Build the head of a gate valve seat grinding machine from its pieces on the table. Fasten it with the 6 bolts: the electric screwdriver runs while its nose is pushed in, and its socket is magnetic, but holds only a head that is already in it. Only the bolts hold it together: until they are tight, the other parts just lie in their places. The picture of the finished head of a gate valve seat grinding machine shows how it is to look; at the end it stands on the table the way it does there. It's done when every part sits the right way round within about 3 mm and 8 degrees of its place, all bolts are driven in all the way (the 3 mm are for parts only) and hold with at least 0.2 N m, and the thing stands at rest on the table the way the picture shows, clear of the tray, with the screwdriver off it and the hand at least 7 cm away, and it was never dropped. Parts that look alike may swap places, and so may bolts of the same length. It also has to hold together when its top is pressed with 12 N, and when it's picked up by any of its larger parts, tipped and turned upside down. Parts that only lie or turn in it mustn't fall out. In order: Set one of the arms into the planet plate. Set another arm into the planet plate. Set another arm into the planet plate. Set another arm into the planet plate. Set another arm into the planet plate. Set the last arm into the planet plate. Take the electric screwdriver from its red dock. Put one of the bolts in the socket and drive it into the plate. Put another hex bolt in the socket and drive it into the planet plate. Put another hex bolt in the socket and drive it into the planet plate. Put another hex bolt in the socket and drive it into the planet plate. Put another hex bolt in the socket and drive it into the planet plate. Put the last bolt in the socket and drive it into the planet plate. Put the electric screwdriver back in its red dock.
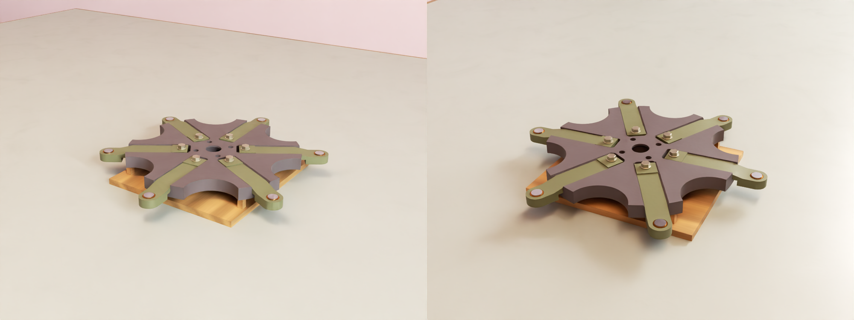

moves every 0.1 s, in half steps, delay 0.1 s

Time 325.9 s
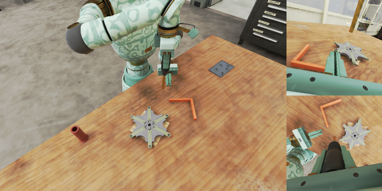C552 R517602369500600500490500401035e447562357 L523652381499517401400500501003e550651503

R527522545
R514518525
R506512511
R501504504
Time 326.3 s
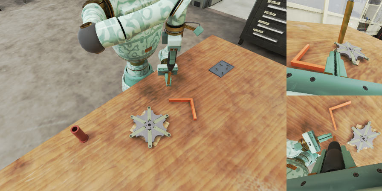C552 R523607378501600500490500401035e455564358 L523652381498517401400500502003e550651503

hold
hold
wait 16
L499498498
L496498495501500502500
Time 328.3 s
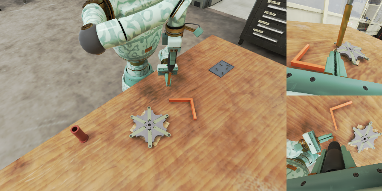C552 R524608379501600500490500401035e455565358 L523652381498517401400500502003e550651503

L494498489502500503500
L492496486502500503500
L493496490502500503500
L496494495
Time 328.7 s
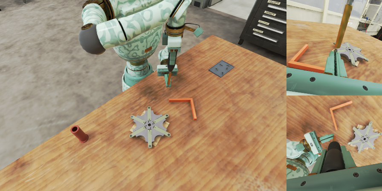C552 R524608379501600500490500401035e455565358 L522652379498518402400498501003e549651500

L499492498
L500490500
L500488503
L498488501
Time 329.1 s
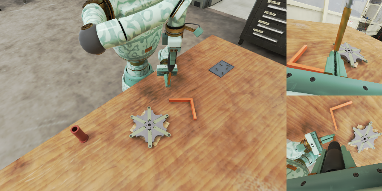C552 R524608379501600500490500401035e455565358 L522651378498519402400497501003e550651499

L500486500498500501500
L500484500
L500484500
L498484501
